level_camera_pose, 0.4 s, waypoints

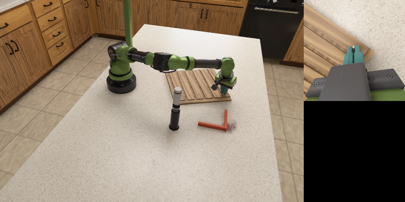R 400 735 932, 22 93 28, 79 0 -62, 6. Camera 772, 1 66 75, 100 -1 0
R600684483522593528579500438006

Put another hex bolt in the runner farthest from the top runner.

R600685483522593528579500438000
